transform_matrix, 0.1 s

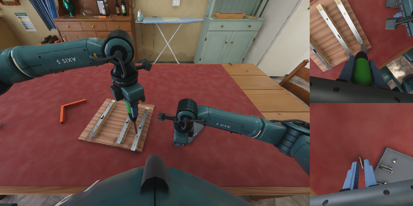R 368 -100 28, 2 1 -100, 98 -19 1, 14. L 386 79 214, -1 0 -100, -80 -60 0, 31. Base. Head 0 45. Camera 111 0 524, 71 0 -71, 0 -100 0
right matrix: 0.192 0.981 0.016 0.368 0.981 -0.192 0.009 -0.100 0.012 0.015 -1.000 0.028; gripper: 0.014
left matrix: 0.601 -0.800 -0.007 0.386 -0.800 -0.601 0.002 0.079 -0.006 0.005 -1.000 0.214; gripper: 0.031
base: 0.000 0.000 0.000
head: 0.000 0.784

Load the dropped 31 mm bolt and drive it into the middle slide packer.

right matrix: 0.192 0.981 0.017 0.368 0.981 -0.192 0.008 -0.100 0.011 0.015 -1.000 0.028
left matrix: 0.601 -0.799 -0.007 0.385 -0.799 -0.601 0.002 0.079 -0.006 0.004 -1.000 0.215; gripper: 0.000
head: 0.003 0.784
